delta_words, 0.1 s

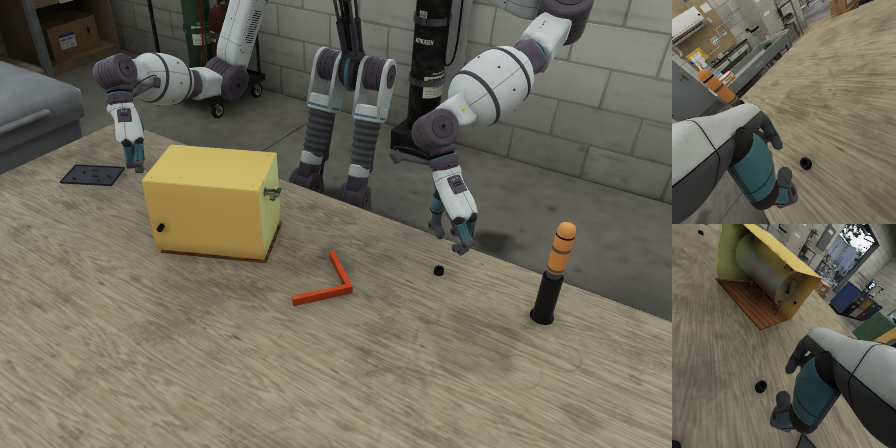R -522 789 1356, 0 100 0, 25 0 -97, 20, tips 24 30 133, 25 86 135, 8 55 93. L 251 787 1019, 0 100 0, -49 0 87, 20, tips 24 -30 133, 25 -87 135, 8 -54 93. Base. Camera 856, 0 58 81, 100 0 0

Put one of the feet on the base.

R right 6 down 16 away 1 close 1t500500500i500500500m500500500 L right 0 open 1t500500500i500500500m500500500 B500500500
